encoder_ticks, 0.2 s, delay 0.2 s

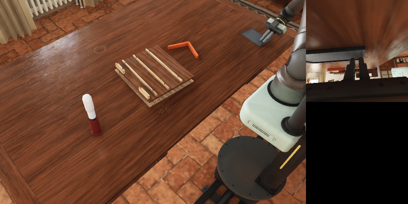R joints 65 66 4 73 25 88 25, 355 -378 21, 11 80 -59, -99 14 0, 8. Torso joints 488. Base. Camera -113 934 963, 47 -43 -77, -68 -73 0
2788,2797,2098,2882,2329,3048,2329,8,488,0,0,2048

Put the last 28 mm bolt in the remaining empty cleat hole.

2786,2802,2098,2873,2330,3051,2332,9,488,0,0,2048
